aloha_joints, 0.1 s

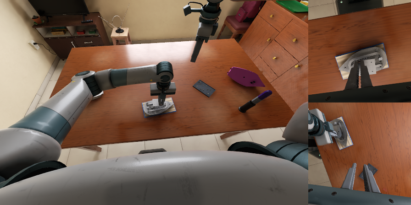R joints 116 44 -114 106 -74 80 -10, 585 -257 317, 0 0 -100, 92 -39 0, 23. L joints 64 6 -84 104 -114 99 94, 463 -84 89, -1 1 -100, 1 100 1, 7. Torso joints 741. Base. Camera 123 -9 689, 50 -5 -86, -9 -100 0
[1.121, 0.105, -1.467, 1.816, -1.992, 1.732, 1.641, 0.05, 2.019, 0.770, -1.984, 1.856, -1.294, 1.402, -0.172, 0.18, 0.741, 0.000, 0.000, 0.000]

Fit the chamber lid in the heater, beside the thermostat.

[1.084, 0.065, -1.471, 1.742, -2.046, 1.708, 1.737, 0.00, 2.019, 0.769, -1.983, 1.856, -1.294, 1.402, -0.171, 0.18, 0.741, 0.000, 0.000, 0.000]
